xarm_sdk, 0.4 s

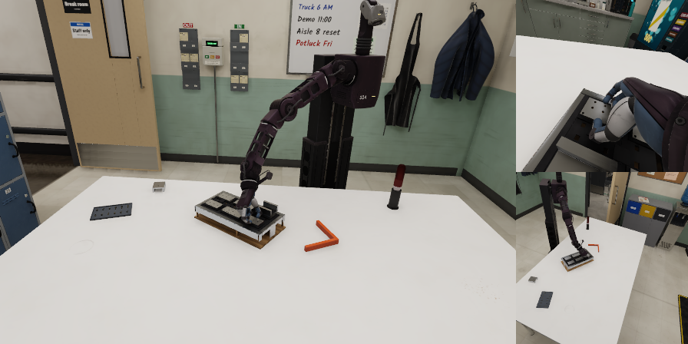R 326 -658 65, 44 21 -87, 45 -89 1, 19, tips 13 18 91, 14 61 91, 5 38 53, -8 36 47, -18 35 43. Base. Camera 1160 -1079 671, -81 42 -41, 45 89 2
arm.set_servo_cartesian([326.2, -658.5, 65.0, 179.2, -29.1, 27.1])
arm.set_gripper_position(202)
arm.move_thumb(13.0, 17.5, 91.0)
arm.move_index(13.7, 60.9, 91.5)
arm.move_middle(5.4, 37.5, 52.6)
arm.move_ring(-8.4, 35.9, 47.0)
arm.move_little(-18.1, 35.0, 42.9)
base.move(0.0, 0.0, 0.0)

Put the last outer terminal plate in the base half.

arm.set_servo_cartesian([326.5, -659.1, 62.7, 179.2, -29.1, 27.1])
arm.set_gripper_position(47)
arm.move_thumb(14.2, 25.7, 88.0)
arm.move_index(14.7, 53.1, 88.5)
arm.move_middle(5.4, 37.7, 53.3)
arm.move_ring(-8.3, 35.8, 47.0)
arm.move_little(-17.7, 34.9, 43.1)
base.move(0.0, -0.1, 0.0)
